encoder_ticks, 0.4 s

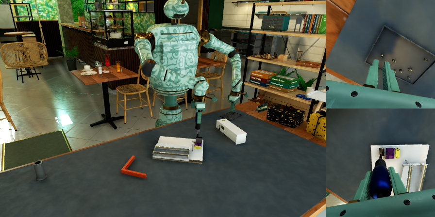R joints 74 24 -94 77 101 -89 21, 497 -126 929, 0 0 -100, 88 -48 0, 35. L joints 29 68 -74 100 74 -62 -99, 279 395 798, -3 -1 -100, 41 -91 0, 11. Torso joints 441. Base. Camera 1427 -906 1505, -79 47 -39, 51 86 0
2886,2316,978,2921,3198,1041,2283,35,2372,2824,1206,3188,2888,1344,917,11,441,0,0,2048

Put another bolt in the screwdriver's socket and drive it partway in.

2882,2316,977,2919,3191,1047,2283,24,2367,2809,1208,3166,2885,1354,942,10,440,0,0,2048
